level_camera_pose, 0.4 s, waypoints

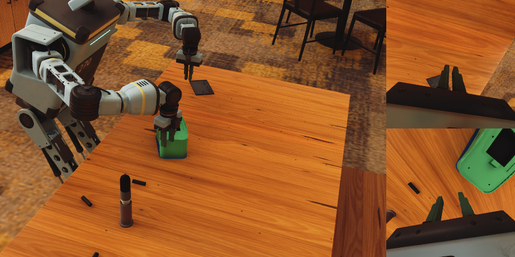R -37 1036 1482, 0 100 -1, 58 0 81, 36. L 36 1010 1969, 0 100 0, -95 0 31, 9. Base. Camera 1923, 3 55 84, 100 -6 0
R491759620500600499558500581036 L509753742500600500405500531009 B500500500

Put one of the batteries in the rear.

R481764604501600499595499530049
